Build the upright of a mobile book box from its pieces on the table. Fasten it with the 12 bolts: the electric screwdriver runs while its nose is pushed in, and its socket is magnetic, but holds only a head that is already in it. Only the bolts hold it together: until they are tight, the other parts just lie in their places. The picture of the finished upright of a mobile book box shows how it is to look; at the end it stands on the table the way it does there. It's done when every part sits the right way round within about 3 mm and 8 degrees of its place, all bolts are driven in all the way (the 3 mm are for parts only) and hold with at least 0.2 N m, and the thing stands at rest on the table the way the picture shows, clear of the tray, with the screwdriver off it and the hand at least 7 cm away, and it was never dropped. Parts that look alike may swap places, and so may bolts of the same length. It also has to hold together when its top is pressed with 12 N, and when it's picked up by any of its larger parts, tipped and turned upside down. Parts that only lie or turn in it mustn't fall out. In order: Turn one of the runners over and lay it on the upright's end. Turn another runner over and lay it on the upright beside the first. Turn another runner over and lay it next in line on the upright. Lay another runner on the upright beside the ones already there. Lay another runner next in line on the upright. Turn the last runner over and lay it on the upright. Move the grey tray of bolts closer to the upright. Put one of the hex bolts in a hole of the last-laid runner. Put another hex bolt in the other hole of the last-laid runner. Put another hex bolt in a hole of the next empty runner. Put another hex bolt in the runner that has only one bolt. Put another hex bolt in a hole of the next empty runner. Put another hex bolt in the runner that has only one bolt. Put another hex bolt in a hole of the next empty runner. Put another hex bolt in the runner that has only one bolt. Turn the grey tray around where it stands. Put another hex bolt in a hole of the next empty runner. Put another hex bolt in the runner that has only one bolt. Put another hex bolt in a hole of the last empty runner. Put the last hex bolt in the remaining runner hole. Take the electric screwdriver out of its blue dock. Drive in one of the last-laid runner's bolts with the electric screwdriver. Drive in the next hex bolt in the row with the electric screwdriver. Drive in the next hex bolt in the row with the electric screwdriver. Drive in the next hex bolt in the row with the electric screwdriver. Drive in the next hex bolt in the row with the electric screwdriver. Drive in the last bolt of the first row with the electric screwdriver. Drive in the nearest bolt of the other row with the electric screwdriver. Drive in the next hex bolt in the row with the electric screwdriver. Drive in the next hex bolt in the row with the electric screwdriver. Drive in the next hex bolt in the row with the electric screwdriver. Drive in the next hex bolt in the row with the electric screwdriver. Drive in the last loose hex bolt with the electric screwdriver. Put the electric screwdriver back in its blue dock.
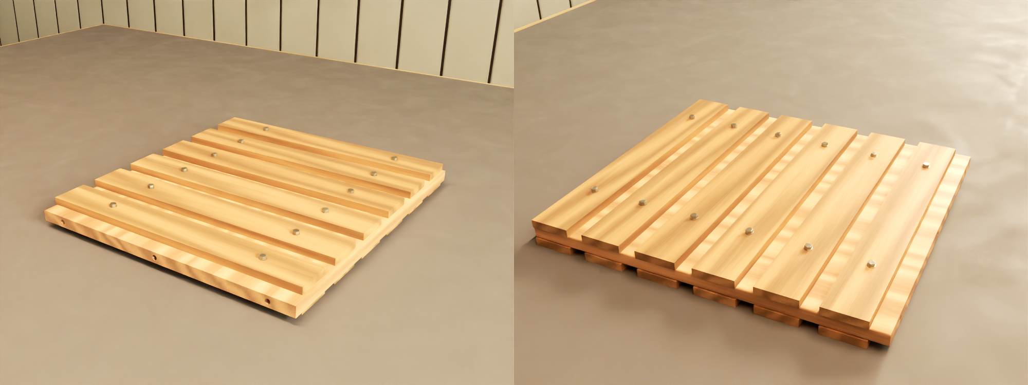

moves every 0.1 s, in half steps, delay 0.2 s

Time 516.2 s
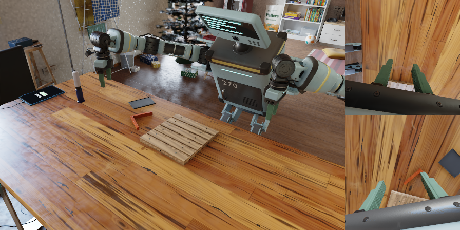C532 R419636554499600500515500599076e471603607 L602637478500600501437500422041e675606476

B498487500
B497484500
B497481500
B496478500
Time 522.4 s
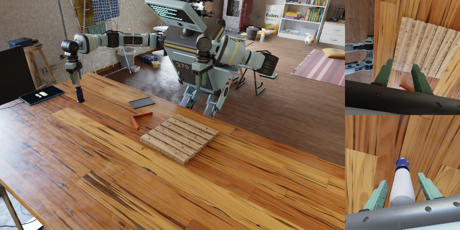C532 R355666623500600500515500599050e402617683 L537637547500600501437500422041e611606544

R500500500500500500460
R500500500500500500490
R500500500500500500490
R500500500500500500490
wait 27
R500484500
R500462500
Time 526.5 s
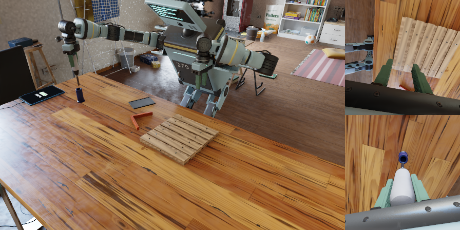C532 R360637618499600500515500599037e406604677 L537637547500600501437500422041e611606544

R581504440
R583504438
R585504439
R582498440
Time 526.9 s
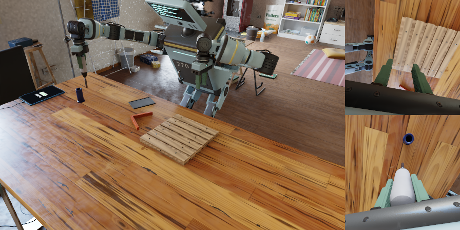C532 R378637605499600501515500599037e407604674 L537637547500600501437501422041e611605544

R578500441
R576502443498500498500
R564502451
R545500464e515492474
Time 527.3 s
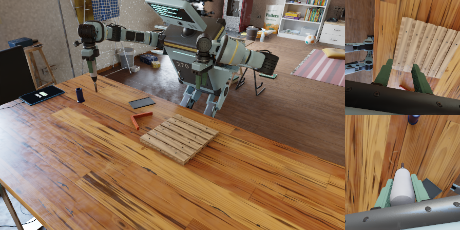C532 R395638592500600500515500599037e410604665 L537637547500600501437501422041e611605545

R526500480
R511498494
hold
hold
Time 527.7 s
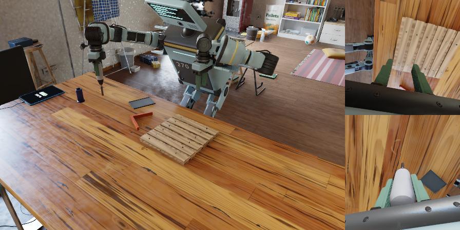C532 R402638587500600500515500599037e412603661 L537637547500600501437500422041e611605544

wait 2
B500503500
B501506500
B501509500
B502512500
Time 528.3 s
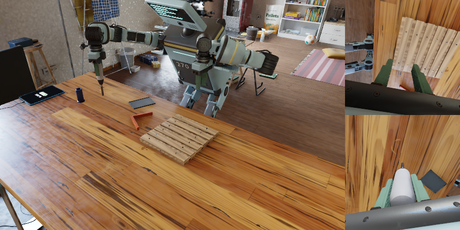C532 R402638587500600500515500599037e412603661 L538637546500600501437500422041e612605544

B502516500
B502519500
B503521500
B503523500
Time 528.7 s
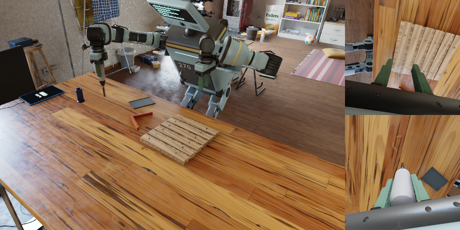C532 R407638582500600500515500599037e417603656 L543637541500600501437500422041e616605539

B504526500
B504529500
B504531500
B504532500
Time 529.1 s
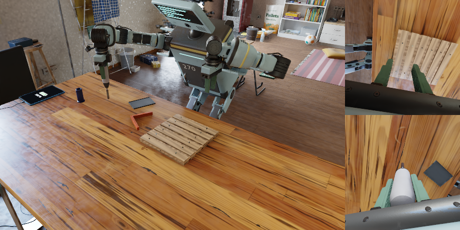C532 R414638575500600500515500599037e425603648 L550637535500600501437500422041e624605531

B505534500
B505536499
B505537499
B505538500
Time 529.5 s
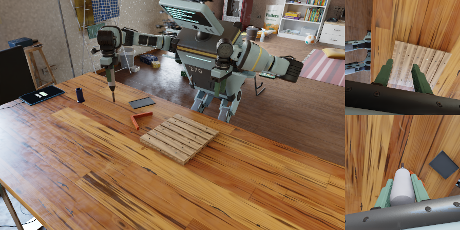C532 R424638565500600500515500599037e436603638 L560637524500600501437500422041e635605521

B505538500
B505539500
B505539500
B505539500
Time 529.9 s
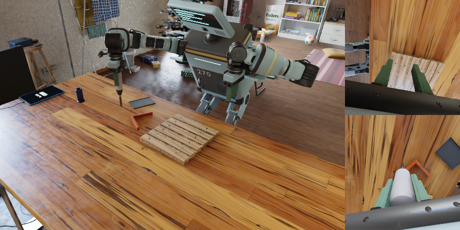C532 R436638554500600500515500599037e448603626 L572637513500600501437500422041e647605509

B505539500
B505539500
B505537500
B505536500
